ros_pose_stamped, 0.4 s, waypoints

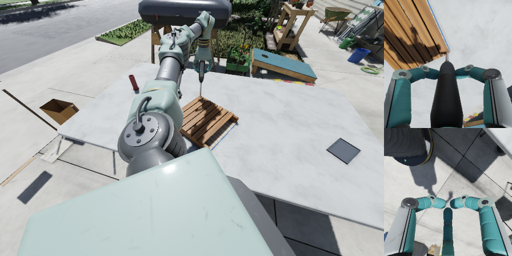R 442 -325 1032, 0 0 -100, 81 -58 0, 10, tips 0 -13 133, 11 6 133, -11 6 133. L 405 732 972, -1 -1 -100, -49 87 0, 28, tips 0 21 133, 19 -14 133, -17 -10 132. Base. Head 67 50. Camera 56 72 1362, 25 58 -77, 92 -40 0
right_pose: {position: {x: 0.4416, y: -0.3253, z: 1.0322}, orientation: {x: 0.889, y: 0.457, z: -0.002, w: 0.000}}
right_gripper: {position: 0.0099}
right_thumb: {thumb_x: 0.0000, thumb_y: -0.0130, thumb_z: 0.1332}
right_index: {index_x: 0.0114, index_y: 0.0064, index_z: 0.1326}
right_middle: {middle_x: -0.0112, middle_y: 0.0064, middle_z: 0.1330}
left_pose: {position: {x: 0.4053, y: 0.7317, z: 0.9722}, orientation: {x: 0.251, y: -0.968, z: 0.004, w: 0.005}}
left_gripper: {position: 0.0276}
left_thumb: {thumb_x: 0.0000, thumb_y: 0.0212, thumb_z: 0.1327}
left_index: {index_x: 0.0193, index_y: -0.0145, index_z: 0.1326}
left_middle: {middle_x: -0.0174, middle_y: -0.0100, middle_z: 0.1319}
base: {forward: 0.0000, left: 0.0000, turn_left: 0.000}
head: {pan: 1.161, tilt: 0.880}

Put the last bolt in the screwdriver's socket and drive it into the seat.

right_pose: {position: {x: 0.4414, y: -0.3256, z: 1.0323}, orientation: {x: 0.889, y: 0.457, z: -0.002, w: 0.000}}
right_gripper: {position: 0.0100}
right_thumb: {thumb_x: 0.0000, thumb_y: -0.0130, thumb_z: 0.1331}
right_index: {index_x: 0.0114, index_y: 0.0065, index_z: 0.1325}
right_middle: {middle_x: -0.0113, middle_y: 0.0064, middle_z: 0.1329}
left_pose: {position: {x: 0.4047, y: 0.7311, z: 0.9723}, orientation: {x: 0.251, y: -0.968, z: 0.004, w: 0.006}}
left_gripper: {position: 0.0310}
left_thumb: {thumb_x: 0.0000, thumb_y: 0.0233, thumb_z: 0.1328}
left_index: {index_x: 0.0213, index_y: -0.0156, index_z: 0.1327}
left_middle: {middle_x: -0.0196, middle_y: -0.0110, middle_z: 0.1320}
base: {forward: 0.0001, left: -0.0001, turn_left: 0.000}
